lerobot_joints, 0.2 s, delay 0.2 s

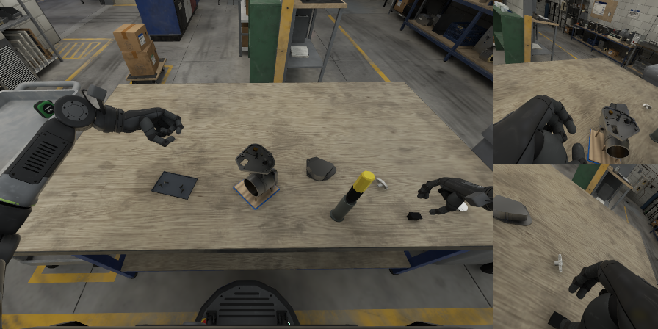R joints -20 57 30 94 72 -60 -12, 365 -556 866, 0 8 -100, 100 -2 0, 37, tips 15 21 125, 24 73 125, 6 73 125, -10 40 66, -21 39 59. L joints 41 51 -28 95 101 -65 18, 483 191 1025, -26 -72 -64, -94 34 0, 6, tips 18 -32 106, 18 -63 107, 6 -43 74, -10 -40 66, -21 -39 60. Torso joints 324. Base. Head 0 50. Camera 77 -1 1410, 63 0 -78, 0 -100 0
{"right_j1.pos": -20.4, "right_j2.pos": 56.7, "right_j3.pos": 30.0, "right_j4.pos": 94.0, "right_j5.pos": 71.8, "right_j6.pos": -60.2, "right_j7.pos": -12.1, "right_grip.pos": 39, "right_thumb_x.pos": 14.8, "right_thumb_y.pos": 20.5, "right_thumb_z.pos": 124.7, "right_index_x.pos": 24.0, "right_index_y.pos": 72.9, "right_index_z.pos": 125.1, "right_middle_x.pos": 5.9, "right_middle_y.pos": 73.0, "right_middle_z.pos": 125.3, "right_ring_x.pos": -9.8, "right_ring_y.pos": 40.2, "right_ring_z.pos": 66.0, "right_little_x.pos": -21.2, "right_little_y.pos": 39.3, "right_little_z.pos": 59.2, "left_j1.pos": 40.5, "left_j2.pos": 50.8, "left_j3.pos": -27.9, "left_j4.pos": 95.1, "left_j5.pos": 101.2, "left_j6.pos": -64.7, "left_j7.pos": 17.6, "left_grip.pos": 7, "left_thumb_x.pos": 17.9, "left_thumb_y.pos": -31.5, "left_thumb_z.pos": 106.4, "left_index_x.pos": 18.0, "left_index_y.pos": -62.6, "left_index_z.pos": 107.3, "left_middle_x.pos": 6.0, "left_middle_y.pos": -43.3, "left_middle_z.pos": 74.0, "left_ring_x.pos": -9.6, "left_ring_y.pos": -40.1, "left_ring_z.pos": 66.1, "left_little_x.pos": -21.0, "left_little_y.pos": -39.1, "left_little_z.pos": 59.6, "t1.pos": 324.1, "forward.pos": 0.0, "left.pos": 0.0, "turn_left.pos": 0.0, "pan.pos": 0.0, "tilt.pos": 49.9}

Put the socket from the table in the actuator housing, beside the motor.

{"right_j1.pos": -18.8, "right_j2.pos": 53.9, "right_j3.pos": 23.5, "right_j4.pos": 89.6, "right_j5.pos": 66.1, "right_j6.pos": -53.3, "right_j7.pos": -16.3, "right_grip.pos": 39, "right_thumb_x.pos": 14.9, "right_thumb_y.pos": 20.6, "right_thumb_z.pos": 124.7, "right_index_x.pos": 24.1, "right_index_y.pos": 72.8, "right_index_z.pos": 125.1, "right_middle_x.pos": 5.8, "right_middle_y.pos": 73.2, "right_middle_z.pos": 125.3, "right_ring_x.pos": -9.8, "right_ring_y.pos": 40.4, "right_ring_z.pos": 66.1, "right_little_x.pos": -21.0, "right_little_y.pos": 39.3, "right_little_z.pos": 60.0, "left_j1.pos": 40.5, "left_j2.pos": 50.8, "left_j3.pos": -27.9, "left_j4.pos": 95.1, "left_j5.pos": 101.2, "left_j6.pos": -64.7, "left_j7.pos": 17.6, "left_grip.pos": 7, "left_thumb_x.pos": 18.0, "left_thumb_y.pos": -31.7, "left_thumb_z.pos": 106.4, "left_index_x.pos": 18.0, "left_index_y.pos": -62.3, "left_index_z.pos": 107.2, "left_middle_x.pos": 5.8, "left_middle_y.pos": -43.7, "left_middle_z.pos": 73.8, "left_ring_x.pos": -9.7, "left_ring_y.pos": -40.3, "left_ring_z.pos": 66.0, "left_little_x.pos": -20.9, "left_little_y.pos": -39.2, "left_little_z.pos": 59.1, "t1.pos": 324.1, "forward.pos": 0.0, "left.pos": 0.0, "turn_left.pos": 0.0, "pan.pos": 0.0, "tilt.pos": 49.9}
